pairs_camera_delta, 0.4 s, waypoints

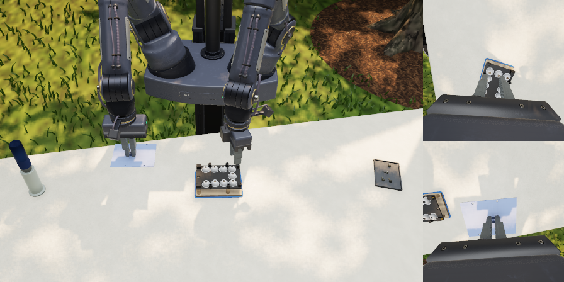R -230 30 1107, 0 72 69, -100 1 -1, 7. L 70 43 1134, 0 72 69, 25 67 -70, 26. Base. Camera 920, 0 -72 -69

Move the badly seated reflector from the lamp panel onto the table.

R: position x=+0 y=+0 z=+0 rotation rx=+0.4 ry=-0.3 rz=+0.4 grip=-7 | L: position x=-84 y=+7 z=+12 rotation rx=+0.1 ry=+6.7 rz=+6.8 | base forward=+0 left=+0 turn_left=+0.0
